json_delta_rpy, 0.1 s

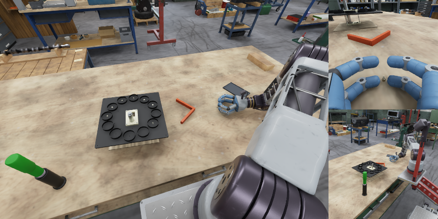R 749 -289 24, 38 90 -23, 92 -39 0, 12, tips 19 -14 131, 18 14 131, -18 14 131, -18 -14 131. Base. Head -16 48. Camera 290 168 614, 64 -18 -74, -27 -96 0

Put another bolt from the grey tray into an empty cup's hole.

{"arm": {"position": {"x": -0.1, "y": 0.1, "z": -0.9}, "rotation": {"roll": 0.0, "pitch": 0.0, "yaw": 0.3}}}
